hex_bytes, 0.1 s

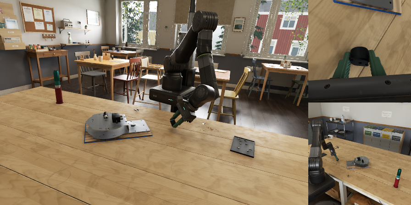R 127 419 876, -53 81 25, -29 -45 84, 34. Base. Camera 1227, 2 34 94, 100 -5 0

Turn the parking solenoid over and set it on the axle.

83F8118297A58BF95DFFF800800800
